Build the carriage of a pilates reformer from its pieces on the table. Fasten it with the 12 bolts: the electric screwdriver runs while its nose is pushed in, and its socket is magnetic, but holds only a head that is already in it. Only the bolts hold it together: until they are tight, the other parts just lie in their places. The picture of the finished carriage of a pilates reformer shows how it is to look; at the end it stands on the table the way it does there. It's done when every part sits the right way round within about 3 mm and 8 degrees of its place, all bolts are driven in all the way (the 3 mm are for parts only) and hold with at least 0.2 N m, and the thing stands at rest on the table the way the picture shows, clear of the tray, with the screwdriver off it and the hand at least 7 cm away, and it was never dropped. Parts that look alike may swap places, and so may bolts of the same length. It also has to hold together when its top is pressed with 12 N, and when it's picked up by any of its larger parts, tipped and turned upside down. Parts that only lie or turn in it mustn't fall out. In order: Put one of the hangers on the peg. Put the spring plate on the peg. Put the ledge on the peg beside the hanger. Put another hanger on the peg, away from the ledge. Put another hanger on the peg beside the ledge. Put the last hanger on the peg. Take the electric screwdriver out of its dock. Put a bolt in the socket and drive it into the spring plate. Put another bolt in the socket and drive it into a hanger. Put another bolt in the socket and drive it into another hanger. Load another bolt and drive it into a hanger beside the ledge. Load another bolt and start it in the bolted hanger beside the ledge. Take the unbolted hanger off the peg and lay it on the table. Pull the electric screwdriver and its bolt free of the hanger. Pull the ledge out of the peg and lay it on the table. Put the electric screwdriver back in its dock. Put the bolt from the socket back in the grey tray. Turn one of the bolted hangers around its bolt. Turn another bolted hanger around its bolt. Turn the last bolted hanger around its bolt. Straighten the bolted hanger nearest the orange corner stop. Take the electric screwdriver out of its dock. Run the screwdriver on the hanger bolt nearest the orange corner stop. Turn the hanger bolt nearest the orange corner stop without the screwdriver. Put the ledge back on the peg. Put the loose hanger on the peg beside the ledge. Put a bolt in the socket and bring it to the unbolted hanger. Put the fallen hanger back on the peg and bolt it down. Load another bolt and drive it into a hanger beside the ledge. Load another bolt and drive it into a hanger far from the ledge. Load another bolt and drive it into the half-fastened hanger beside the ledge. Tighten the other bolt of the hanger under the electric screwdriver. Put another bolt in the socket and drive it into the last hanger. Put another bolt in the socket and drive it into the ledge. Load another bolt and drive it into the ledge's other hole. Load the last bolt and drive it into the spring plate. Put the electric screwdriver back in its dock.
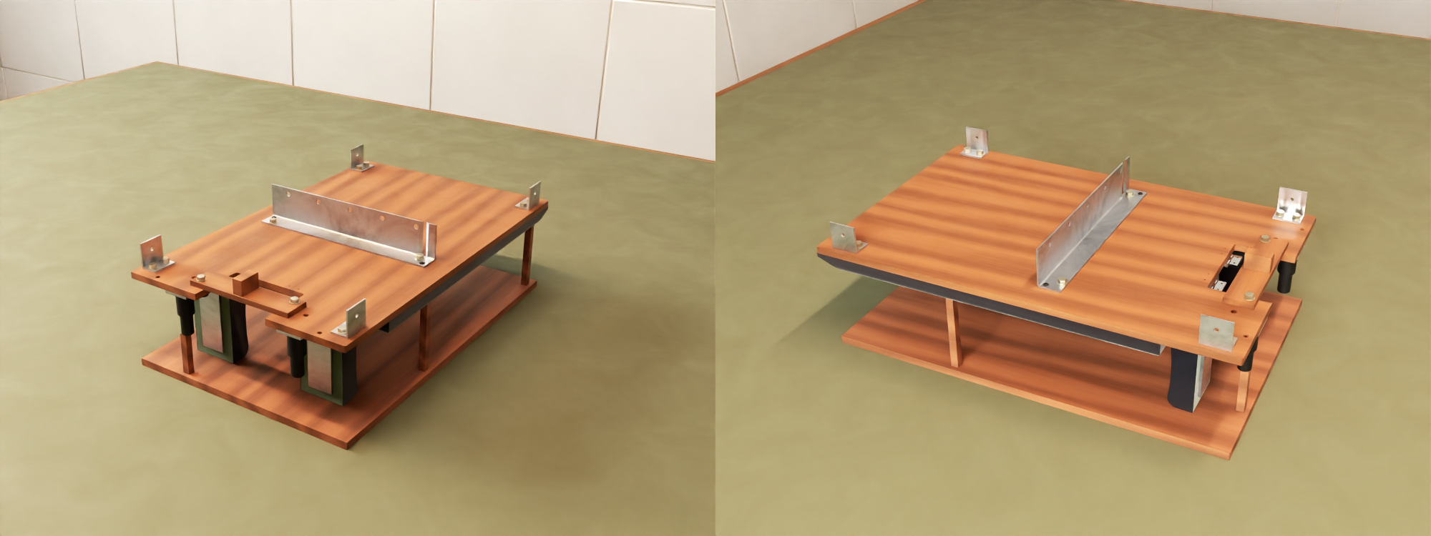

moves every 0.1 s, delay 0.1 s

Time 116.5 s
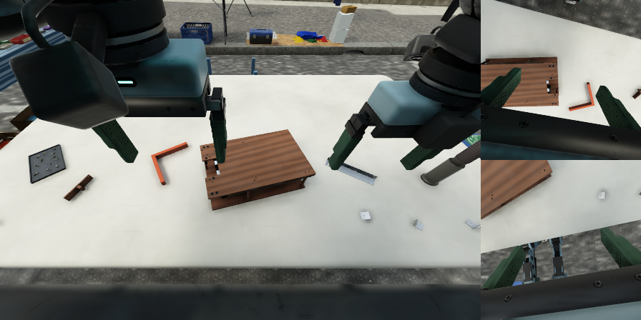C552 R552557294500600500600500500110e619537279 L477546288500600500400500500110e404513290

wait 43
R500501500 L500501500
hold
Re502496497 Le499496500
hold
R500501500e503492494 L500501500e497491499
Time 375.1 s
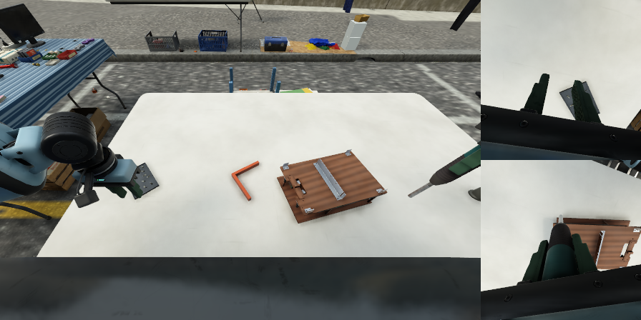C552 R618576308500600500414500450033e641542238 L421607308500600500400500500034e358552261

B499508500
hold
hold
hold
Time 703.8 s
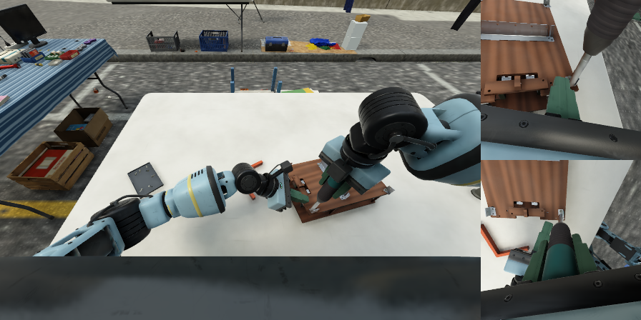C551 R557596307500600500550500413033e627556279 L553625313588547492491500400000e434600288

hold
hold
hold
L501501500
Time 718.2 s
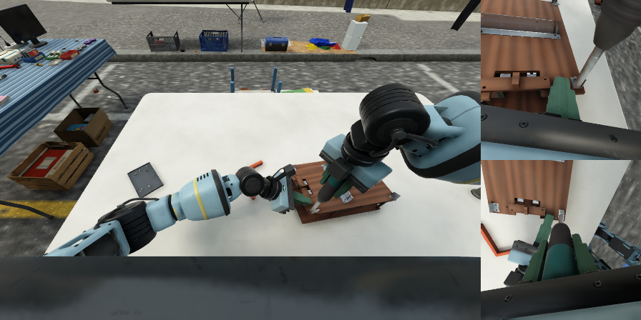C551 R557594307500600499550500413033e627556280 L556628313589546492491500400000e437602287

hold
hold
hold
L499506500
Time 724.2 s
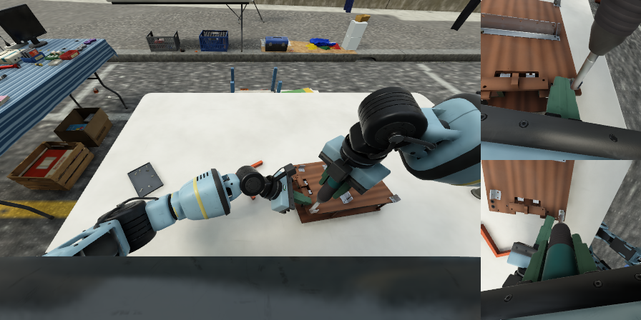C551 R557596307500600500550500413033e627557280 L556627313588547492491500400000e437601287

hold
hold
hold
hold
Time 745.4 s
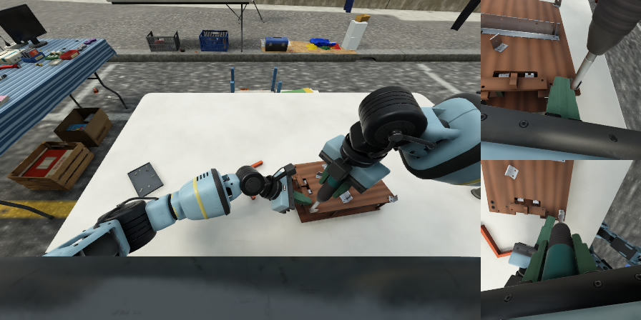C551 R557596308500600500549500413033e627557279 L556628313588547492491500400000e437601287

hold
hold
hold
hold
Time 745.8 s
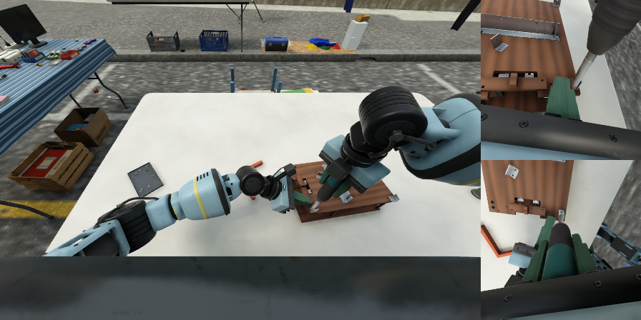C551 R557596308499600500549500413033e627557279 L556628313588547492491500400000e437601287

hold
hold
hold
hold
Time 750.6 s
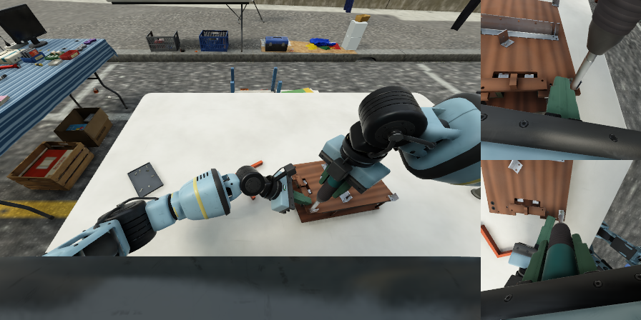C551 R557596308500600500549500413033e627557279 L556628313588547492491500400000e437601287

hold
hold
hold
hold
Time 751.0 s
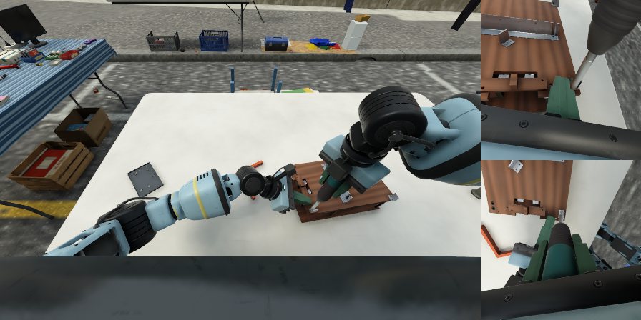C551 R557596308499600500549500413033e627557279 L556627313588547492491500400000e437601287

hold
hold
hold
hold
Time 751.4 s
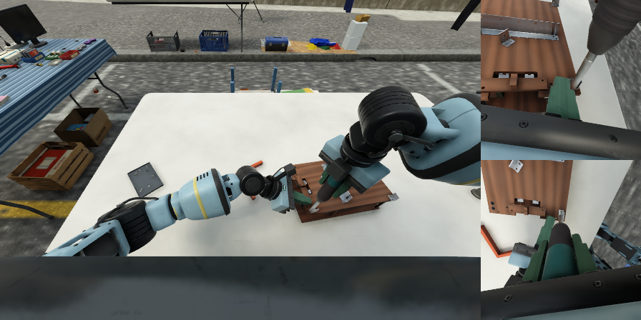C551 R557596308500600500549500413033e627557280 L556628313588547492491500400000e437601287

hold
hold
hold
hold
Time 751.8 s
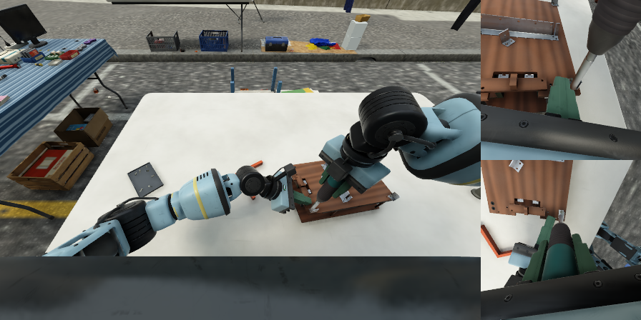C551 R557596308500600500549500413033e627557279 L556628313588547492491500400000e437601287

hold
hold
hold
hold
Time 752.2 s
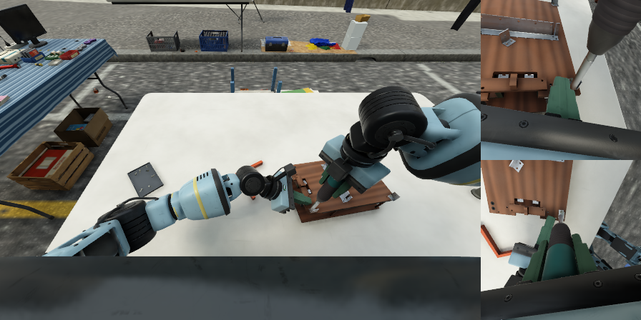C551 R557596308499600500549500413033e627557279 L556627313588547492491500400000e437601287

hold
hold
hold
hold
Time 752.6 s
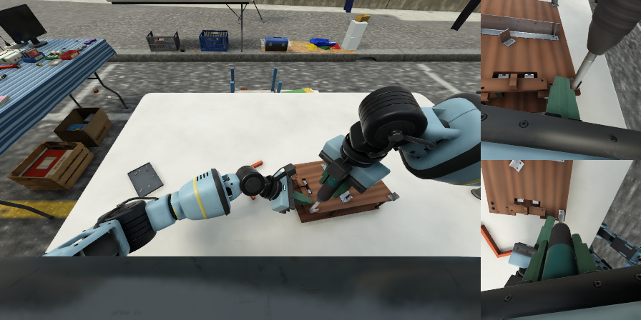C551 R557596308499600500549500413033e627557279 L556627313588547492491500400000e437601287

hold
hold
hold
hold
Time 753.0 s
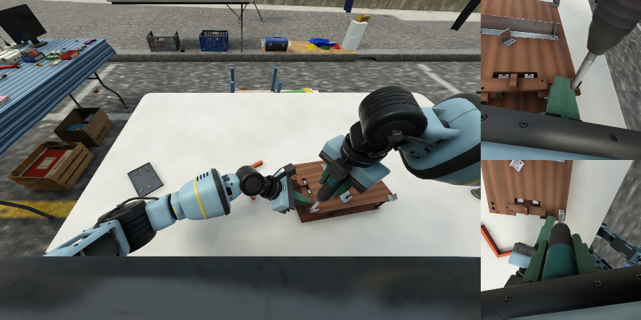C551 R557596308500600500549500413033e627557279 L556627313588547492491500400000e437601287

hold
hold
hold
hold
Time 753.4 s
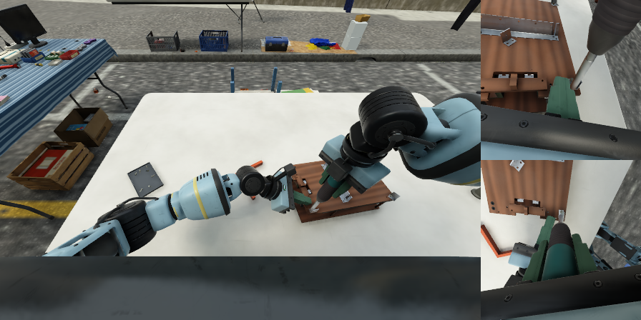C551 R557596308500600500549500413033e627557279 L556627313588547492491500400000e437601287

hold
hold
hold
hold
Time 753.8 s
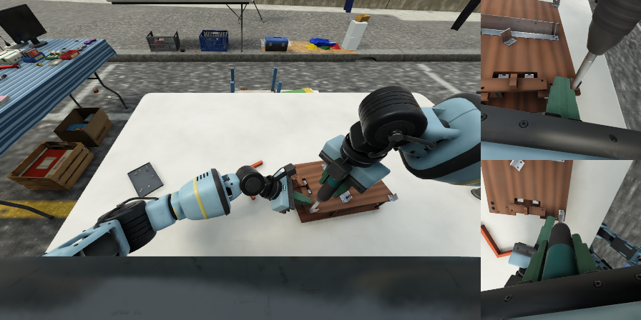C551 R557596308499600500549500413033e627557279 L556627313588547492491500400000e437601287

hold
hold
hold
hold
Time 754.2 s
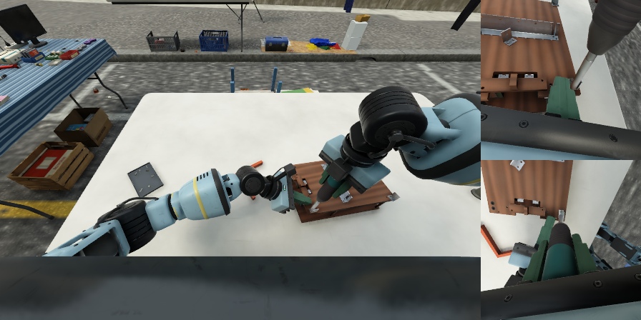C551 R557596308499600500549500413033e627557279 L556627313588547492491500400000e437601287

hold
hold
hold
hold
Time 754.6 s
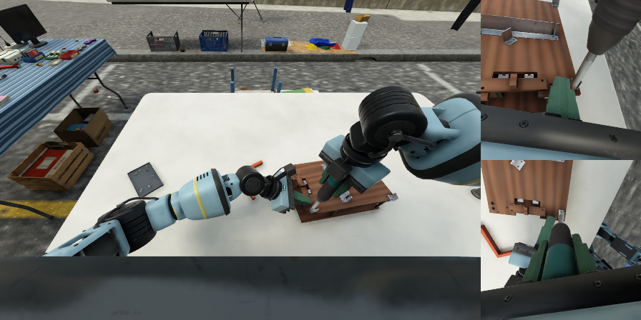C551 R557596308500600500549500413033e627557279 L556628313588547492491500400000e437601287

hold
hold
hold
hold
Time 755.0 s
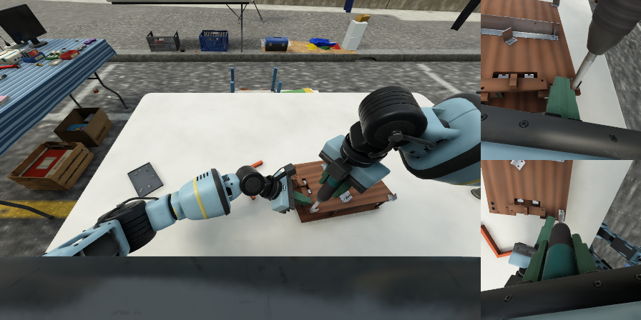C551 R557596308499600500549500413033e627557279 L556627313588547492491500400000e437601287

hold
hold
hold
hold
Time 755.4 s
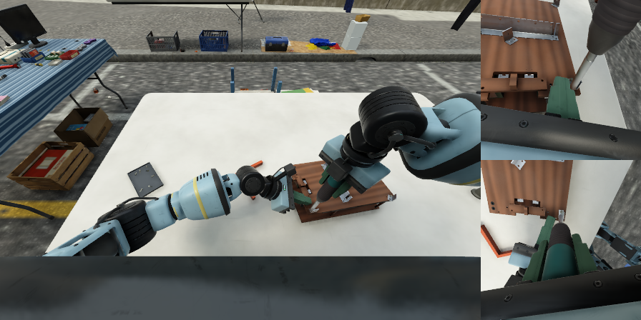C551 R557596308500600500549500413033e627557279 L556627313588547492491500400000e437601287

hold
hold
hold
hold
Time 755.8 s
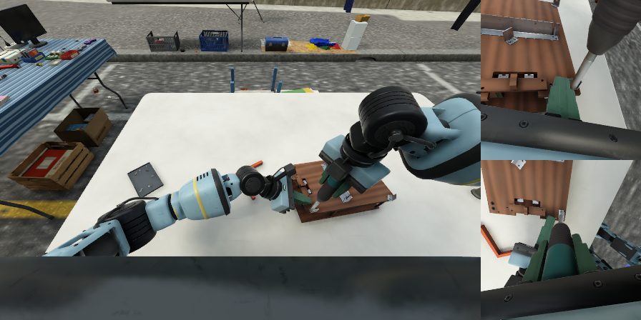C551 R557596308499600500549500413033e627557279 L556627313588547492491500400000e437601287

hold
hold
hold
hold
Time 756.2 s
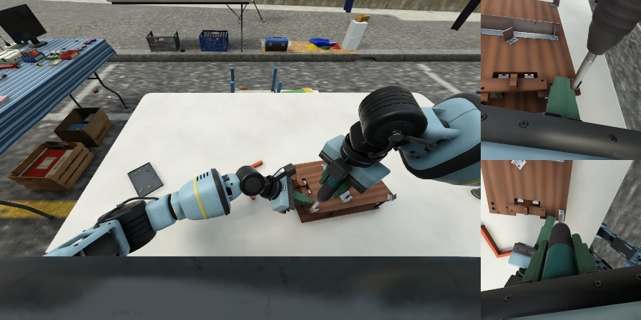C551 R557596308500600500549500413033e627557279 L556628313588547492491500400000e437601287

hold
hold
hold
hold
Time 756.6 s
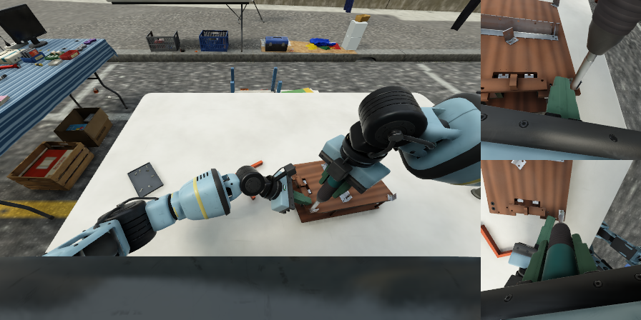C551 R557596308499600500549500413033e627557279 L556628313588547492491500400000e437601287

hold
hold
hold
hold
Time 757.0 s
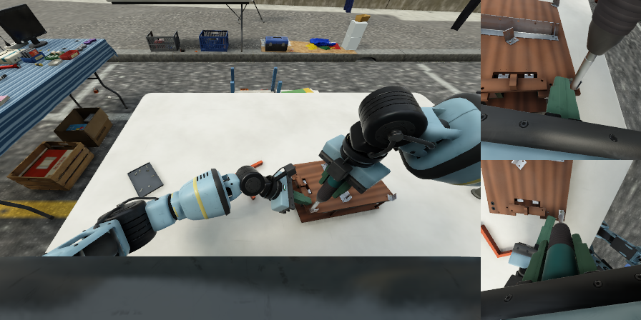C551 R557596308499600500549500413033e627557279 L556628313588547492491500400000e437601287

hold
hold
hold
hold
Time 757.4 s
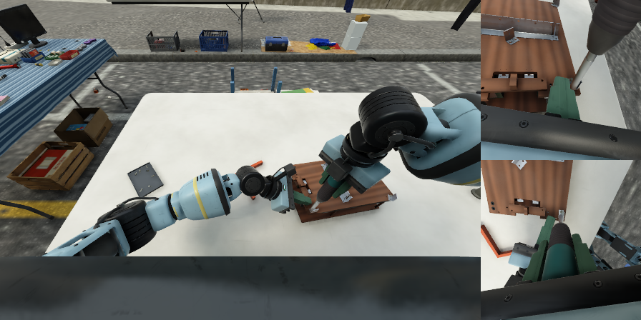C551 R557596308500600500549500413033e627557279 L556628313588547492491500400000e437601287

hold
hold
hold
hold
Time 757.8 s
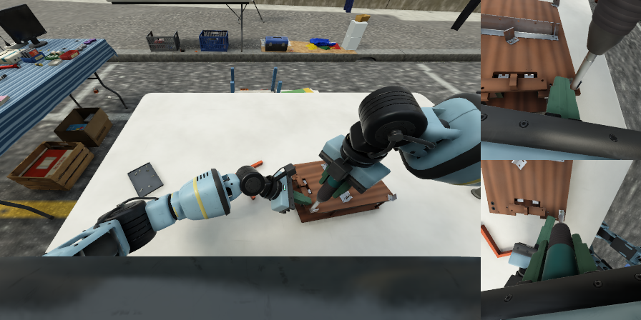C551 R557596308500600500549500413033e627557279 L556628313588547492491500400000e437601287

hold
hold
hold
hold
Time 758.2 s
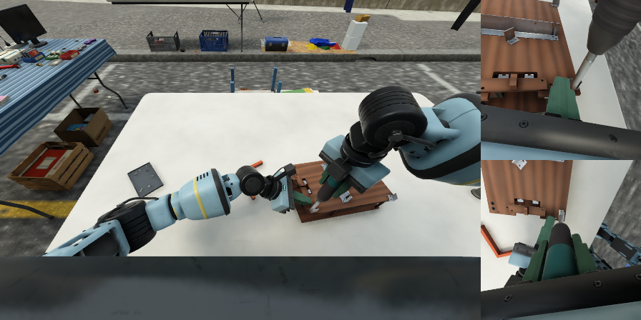C551 R557596308499600500549500413033e627557279 L556627313588547492491500400000e437601287

hold
hold
R500499500
R500504500
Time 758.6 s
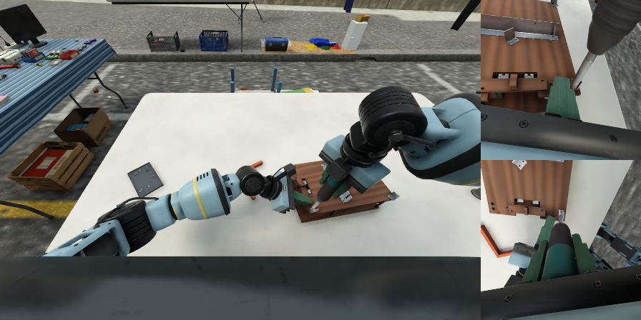C551 R557596308499600500549500413033e627557279 L556627313588547492491500400000e437601287

R500509499
R500509500
R499507500
hold
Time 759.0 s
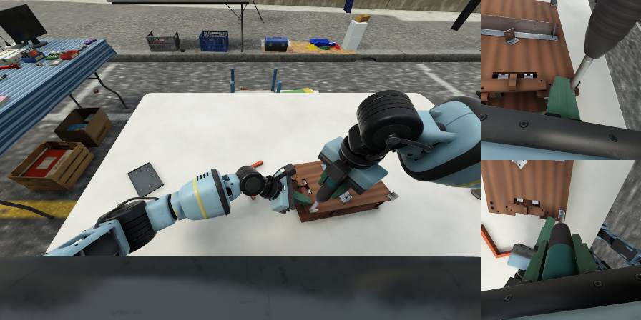C551 R557597308500600500550500413033e627558280 L556628313588547492491500400000e437601287

hold
R500506499
R500505499
R500499499
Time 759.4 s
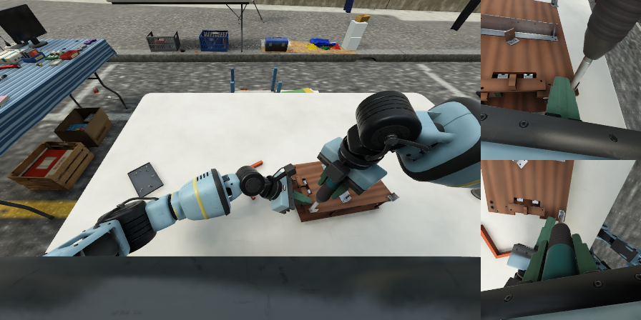C551 R557597308500600501550501414033e627558279 L556628313588547492491500400000e437601287

R500495499
R500495499
hold
hold
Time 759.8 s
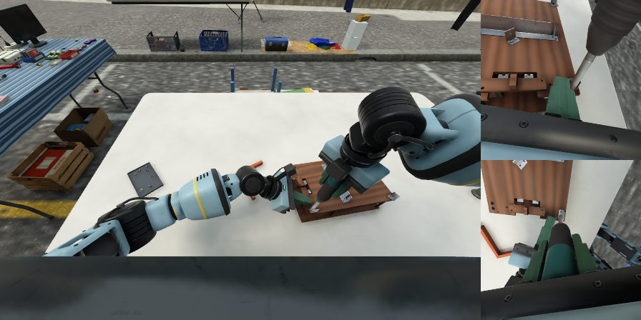C551 R557596308500600500549500413033e627557279 L556627313588547492491500400000e437601287

hold
hold
hold
hold
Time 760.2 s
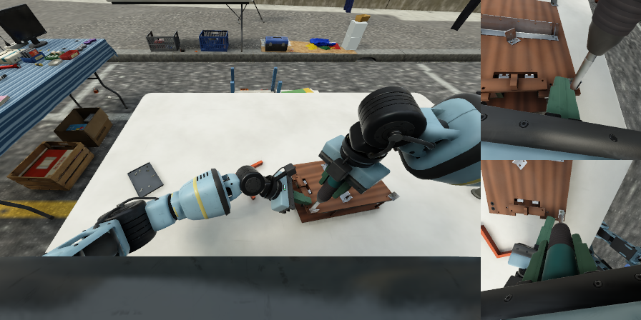C551 R557596308500600500549500413033e627557279 L556627313588547492491500400000e437601287

hold
hold
hold
hold
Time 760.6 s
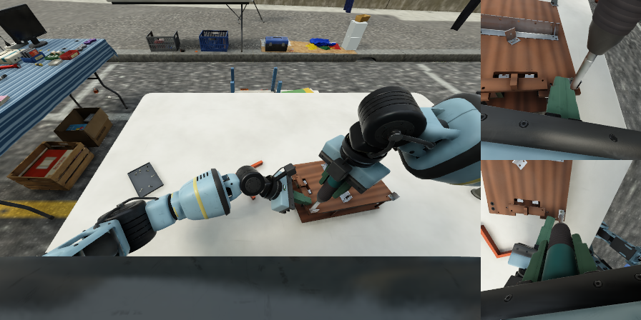C551 R557596308500600500549500413033e627557280 L556627313588547492491500400000e437601287

hold
hold
hold
hold
